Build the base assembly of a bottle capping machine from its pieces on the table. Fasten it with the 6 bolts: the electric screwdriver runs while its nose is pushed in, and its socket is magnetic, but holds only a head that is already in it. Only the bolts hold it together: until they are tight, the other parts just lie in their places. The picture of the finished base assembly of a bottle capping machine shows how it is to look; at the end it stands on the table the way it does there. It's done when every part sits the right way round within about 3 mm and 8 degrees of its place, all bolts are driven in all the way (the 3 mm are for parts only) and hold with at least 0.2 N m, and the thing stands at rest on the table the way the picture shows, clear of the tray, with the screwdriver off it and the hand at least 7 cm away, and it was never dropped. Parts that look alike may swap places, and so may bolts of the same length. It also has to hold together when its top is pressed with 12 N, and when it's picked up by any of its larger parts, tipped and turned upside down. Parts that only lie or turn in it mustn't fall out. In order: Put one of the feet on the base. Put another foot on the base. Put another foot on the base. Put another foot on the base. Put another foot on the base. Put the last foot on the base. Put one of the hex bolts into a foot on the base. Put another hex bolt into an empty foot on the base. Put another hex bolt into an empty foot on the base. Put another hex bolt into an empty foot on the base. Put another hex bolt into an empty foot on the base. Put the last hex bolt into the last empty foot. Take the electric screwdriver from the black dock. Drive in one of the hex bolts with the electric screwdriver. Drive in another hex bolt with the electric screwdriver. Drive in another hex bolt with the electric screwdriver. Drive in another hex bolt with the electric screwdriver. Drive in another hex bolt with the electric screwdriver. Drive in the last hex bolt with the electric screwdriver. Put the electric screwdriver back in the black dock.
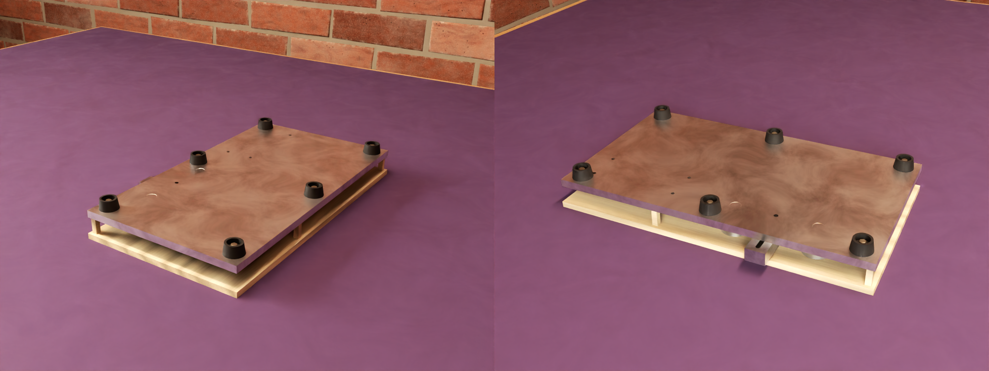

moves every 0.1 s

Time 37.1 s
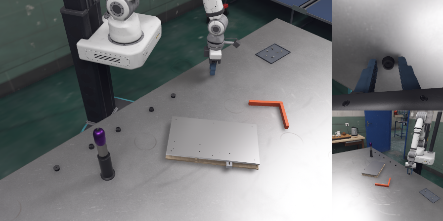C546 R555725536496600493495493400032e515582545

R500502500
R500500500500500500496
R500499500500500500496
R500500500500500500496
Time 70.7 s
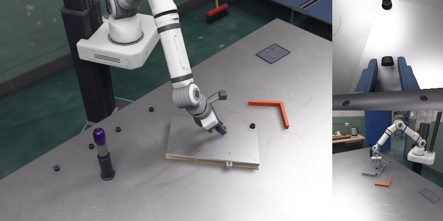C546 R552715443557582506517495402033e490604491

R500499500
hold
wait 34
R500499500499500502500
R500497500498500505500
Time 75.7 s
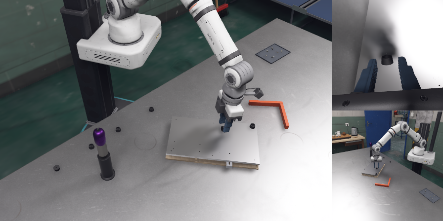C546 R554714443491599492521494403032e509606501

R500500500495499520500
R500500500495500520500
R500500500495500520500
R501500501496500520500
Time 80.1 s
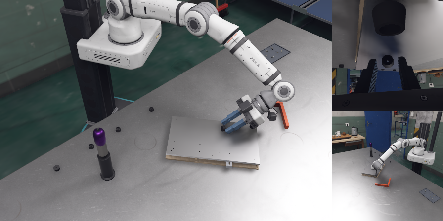C546 R554717443421557475527496404032e533645504

R501502500
R501503500
R500502500
R499503500
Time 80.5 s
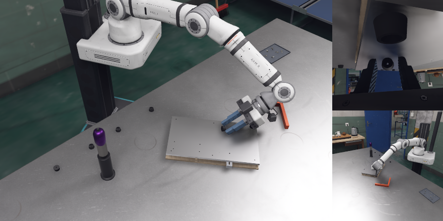C546 R554718443421556475528496404032e533646504

R499503500
R500500500
hold
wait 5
R500499500500500500496
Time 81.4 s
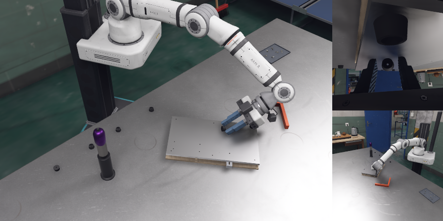C546 R554718443421556475528496404032e533646504

hold
R500499500500500500496
R500500500500500500496
hold
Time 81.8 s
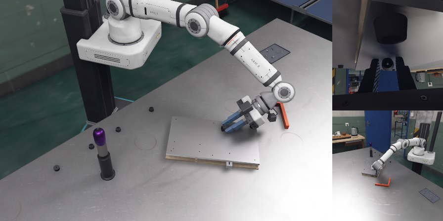C546 R554718443421556475528496404024e533646504

R499500500500500500496
hold
R500499500500500500496
hold
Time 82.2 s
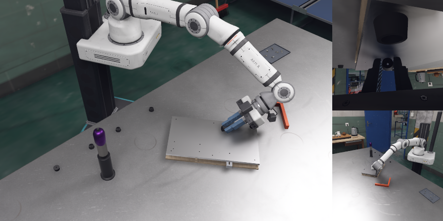C546 R554718443421556475528496404017e533646504

R500500500500500500496
hold
R499500500500500500496
R500500500500500500505
hold
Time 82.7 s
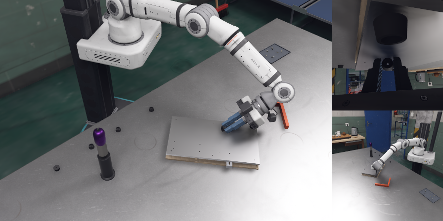C546 R554718443421556475528496404017e533646504

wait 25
R500499500
R499498501500500498500
R499495501501500497500
R498491502502500493500
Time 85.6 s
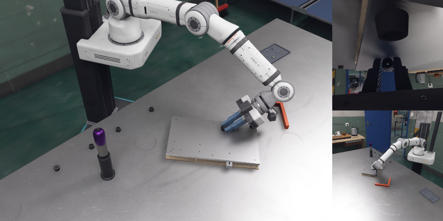C546 R554718443422557475528496404017e533644504

R498489502503500488500
R497488502503500484500
R496490503504501482500
R497492504505501481500
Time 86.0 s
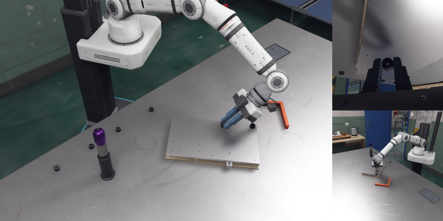C546 R553714444432570477527495404017e527628504

R497494504505501481500
R497495504504500480500
R497496503504500480500
R497496503504500481500
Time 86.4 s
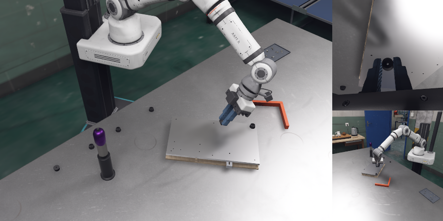C546 R552711446456588483525493403017e518612505

R497497503505500481500
R497499503505500481500
R496499504505500481500
R496499504505500481500
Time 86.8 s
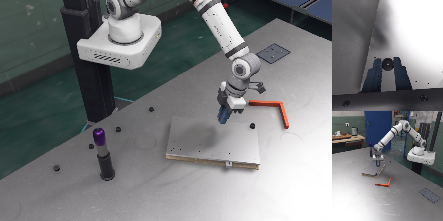C546 R551710447477597488523493403017e509602505

R497499504505500481500
R497499503504501481500
R497500504504501481500
R497500505504500480500
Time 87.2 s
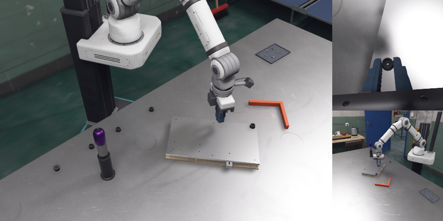C546 R550709449506600494521493402017e500596504

R496500504505500480500
R496501503505500481500
R497502503504501481500
R497502504504501481500
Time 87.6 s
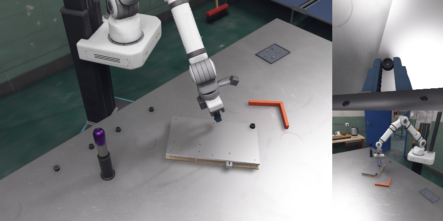C546 R548709450532595500519494402017e493593502

R497502504504500481500
R497504504504500481500
R497506504504500481500
R497507503504500482500
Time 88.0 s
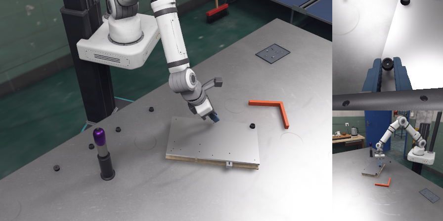C546 R546710451555583505517494402017e487595497

R498507503503500485500
R499507502502500490500
R499504501501500495500
R499502500
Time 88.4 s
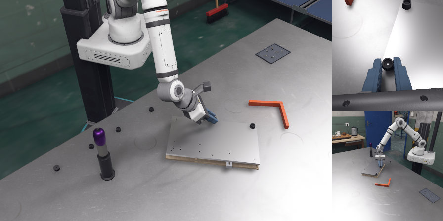C546 R545713452567574507516495401017e484599493

hold
hold
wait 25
R500502500
R500506500
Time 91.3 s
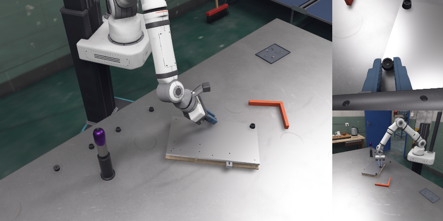C546 R545713452567574507516495401017e484599492

R500507500
R500505500
R500502500
R500501500
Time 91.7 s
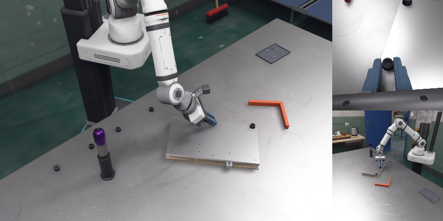C546 R545715452567574507516495401017e485600491

R500501500500500499515
hold
R500500500
hold
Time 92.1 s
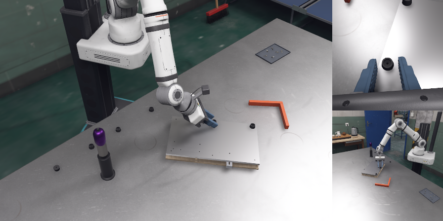C546 R545715452568573508516495401032e485601491

hold
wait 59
R500499500
R500496500
R497489501500500502500
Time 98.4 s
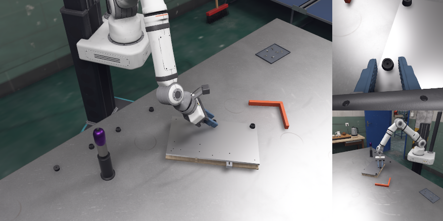C546 R545715452568573508516495401032e485600491

R491481504499499504500
R481477508498498507500
R469479513497496512500
R459484517496495516500
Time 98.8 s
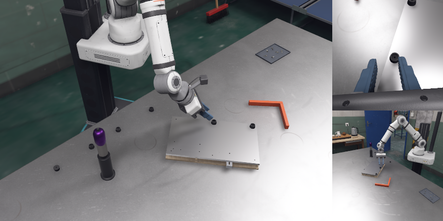C546 R540708454563578507518494402032e481592498

R452490520495494518500
R449496521495493519500
R448500521495493519500
R448503521494493519500
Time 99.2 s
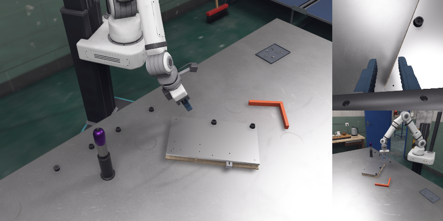C546 R519705463539592505529493405032e476582508

R448507522493493519500
R450512522493493519500
R452519520493494519500
R457524517494495517500
